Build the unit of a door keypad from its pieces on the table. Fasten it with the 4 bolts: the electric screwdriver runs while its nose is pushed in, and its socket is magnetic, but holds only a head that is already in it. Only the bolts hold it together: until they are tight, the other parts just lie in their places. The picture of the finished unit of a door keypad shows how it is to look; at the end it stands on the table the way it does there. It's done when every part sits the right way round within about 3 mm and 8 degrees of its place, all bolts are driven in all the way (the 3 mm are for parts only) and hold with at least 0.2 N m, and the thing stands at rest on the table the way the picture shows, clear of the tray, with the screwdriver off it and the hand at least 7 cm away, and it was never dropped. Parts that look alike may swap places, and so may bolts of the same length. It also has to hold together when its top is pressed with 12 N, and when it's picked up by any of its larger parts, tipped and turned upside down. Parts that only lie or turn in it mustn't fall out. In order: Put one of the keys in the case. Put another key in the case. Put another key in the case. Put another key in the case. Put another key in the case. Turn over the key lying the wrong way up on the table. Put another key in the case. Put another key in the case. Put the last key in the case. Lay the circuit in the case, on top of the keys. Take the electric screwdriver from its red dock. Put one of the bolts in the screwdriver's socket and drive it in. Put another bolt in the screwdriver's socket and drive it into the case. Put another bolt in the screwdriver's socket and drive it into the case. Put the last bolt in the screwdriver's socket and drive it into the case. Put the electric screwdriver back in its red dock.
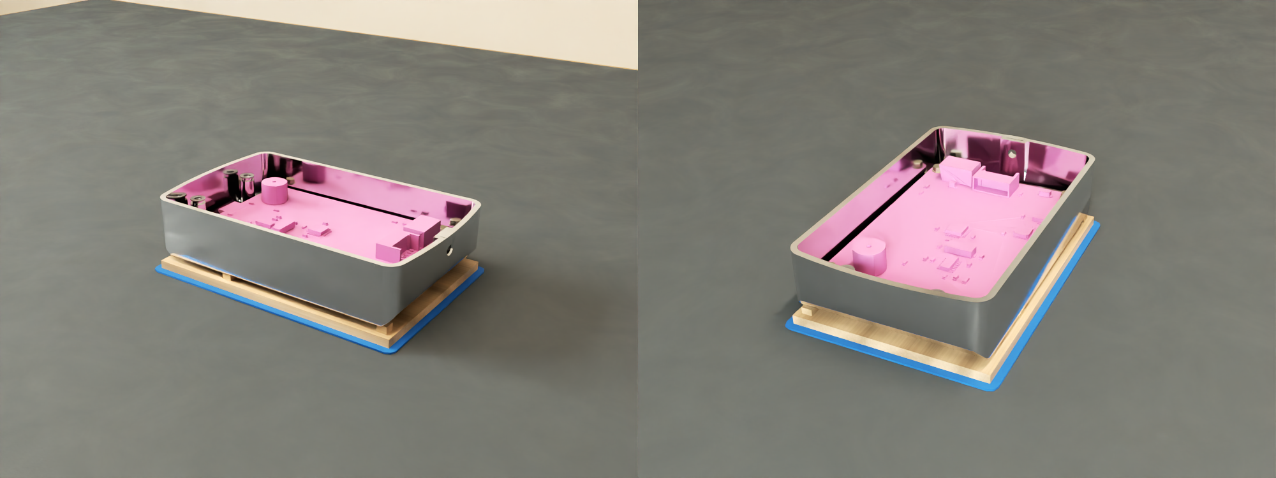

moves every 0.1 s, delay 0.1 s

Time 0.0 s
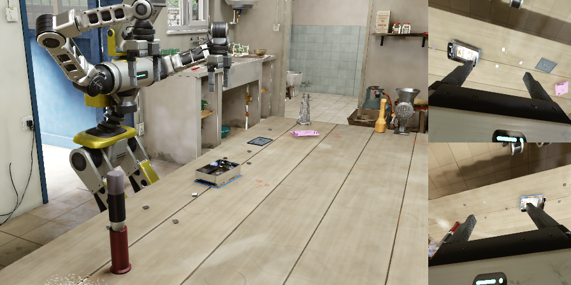C517 R446553578500600500547500588110e376515579 L506570653501600499547500588110e506535722

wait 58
R500495500 L500495500
R500488500e500488500 L500488500e500488500
R500480500e499478499 L500480500e501479500
R500477500e499475498 L500477500e501475501
R500479500e500477498 L500479500e501478501
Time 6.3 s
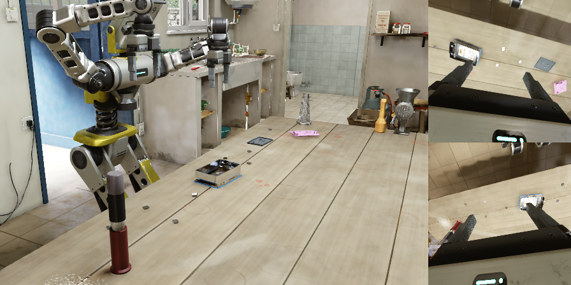C517 R446548578500600500547500588110e376510580 L506564653501600499547500588110e506531722

R500485500e500483498 L500485500
R500493500 L500493500
hold
hold
hold
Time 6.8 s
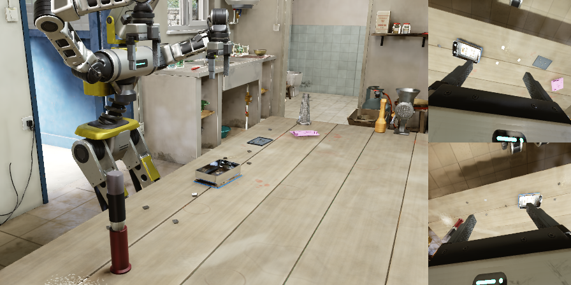C517 R446541578500600500547500588110e376503579 L506558653501600500547500588110e506524722

hold
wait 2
R499500499
R497500497500502500500
R494500495500503499500
R492500494500504499500e490500501
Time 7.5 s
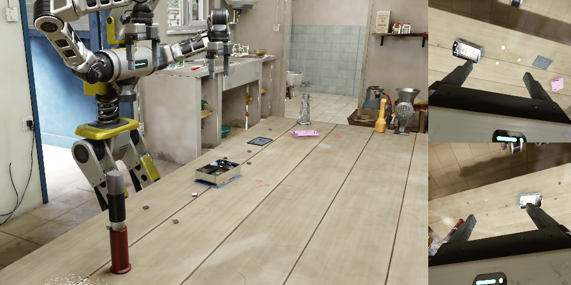C517 R445541577500600500549500587110e376503579 L506558653501600499547500588110e506523722

R490500492500505499500
R488500490500506498500e486503501
R486501489501506498500
R484502488501507498500e482506501
R482504488501508498500e480506501
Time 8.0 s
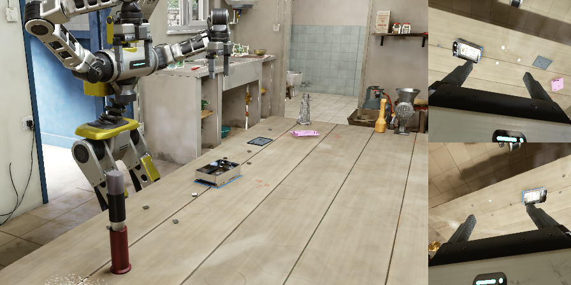C517 R439541572504600500557498582110e369505579 L506558653501600499547500588110e506524722

R481505489502509497500e479509500
R481507489503509497500e479513500
R481509489504508497500e480515500
R482511490504508497500e480517499
R483514492505508497500e481519498
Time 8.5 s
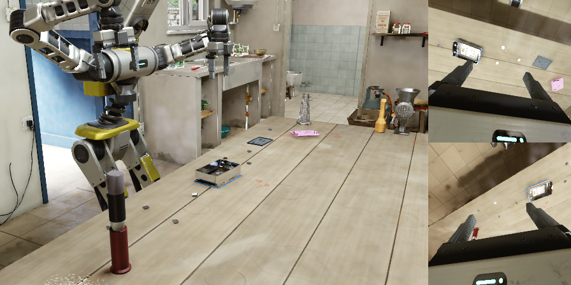C517 R428545566510599505569490571110e357511579 L506558653501600499547500588110e506524722

R485516495506507497500e482521497
R488518498506506496500e484523497
R492520500507506496500
R496521502507504497500
R499521505507502497500
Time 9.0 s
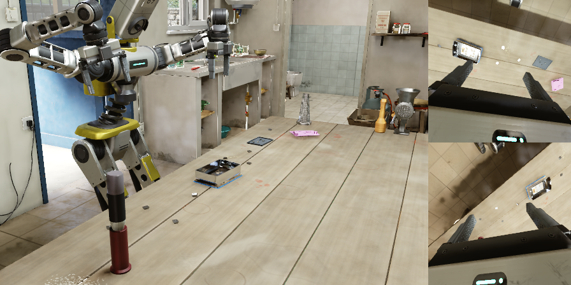C517 R422555564519597515576476560110e348524578 L506558653501600499547500588110e506523722

R503521509507501497500e498525494
R507520512507500498500e503528491
R511520514507498498500e507527490
R515518517506497498500e510524491
R517515519505495499500
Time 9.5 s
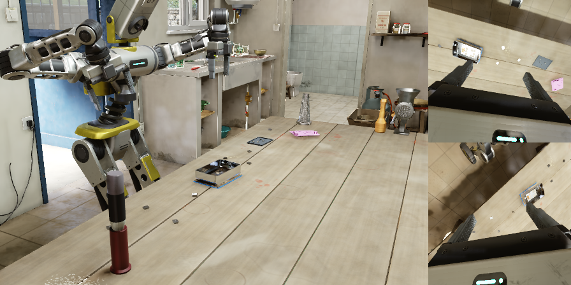C517 R426566570524593527574464556110e347539574 L506558652501600499547500588110e506523722

R518513521504494499500
R520511522503493499500e519516490
R520508524501493500500e523513490
R519506524500492501500e523507491 Le500501500
R518505524499492501500
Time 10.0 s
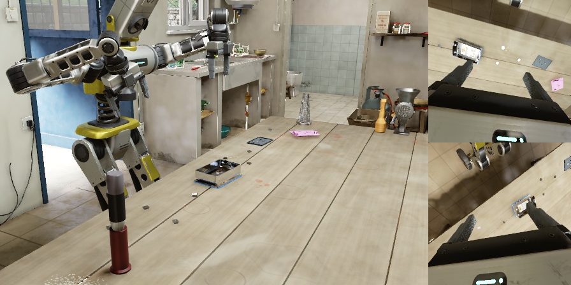C517 R436573582521591535567461563110e357548568 L506558652501600499547500588110e506523722

R519501527497490501500e528497491
R519499528495489502500e530490492
R514501523494491502500e524490494 Le500502500
R509502518494493502500e521490496
R508498516493494502500e521487497 Le498503499
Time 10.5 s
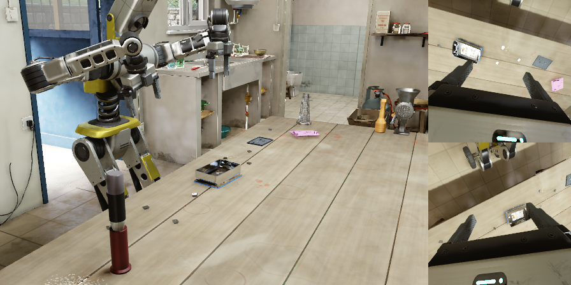C517 R444575594512594531558468575110e370547564 L506558653501600500547500588110e507523722

R507498515493494503500e519484499
R504500512492495503500e517485500
R504499509492496502500e514483500
R502499507492496502500e512483501
R501500505492497502500e510485502
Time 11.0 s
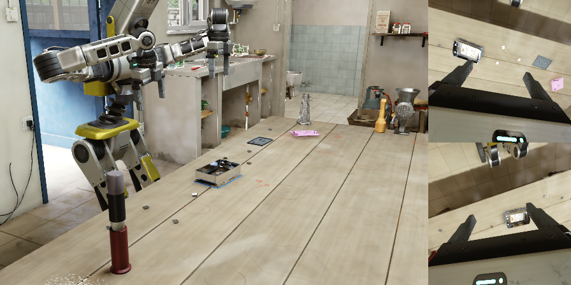C517 R447574601505598518551482584110e380539563 L505557653501600499547500588110e506523722

R501499503493498502500e508486503
R500499502494498501500
R500499502494498501500e506487502
R500499501494499501500
R499499500495499501500e503489503
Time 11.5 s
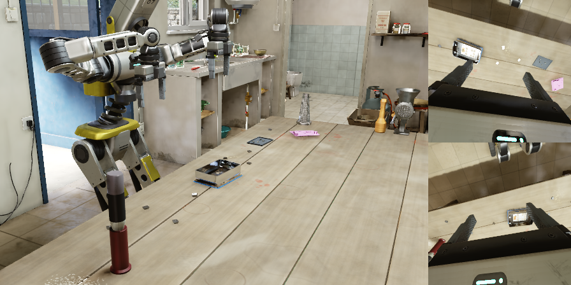C517 R448573602502600505548495588110e384532565 L506557652501600499547500588110e506524722

R499500500497499501500
R500499500498500500500
hold
hold
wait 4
B500500497
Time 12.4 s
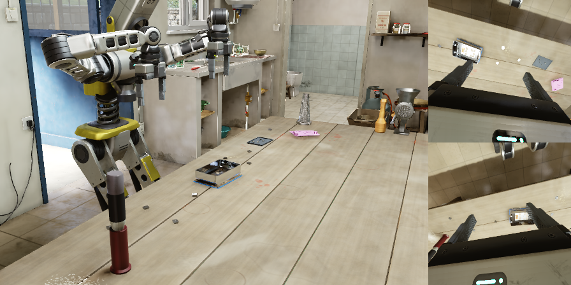C517 R447573602501600500547500588110e386529565 L506558653501600499547500588110e506524722

R497500498500501501500 L499500496500501500500 B500500488
R491500495500503500500 L496500490500503500500 B500500473
R484500492500505500500 L492500482500505500500 B500500458
R480500491500505500500 L489500479500506500500 B500500446
R481500493500505500500 L489500480500505500500 B500500437
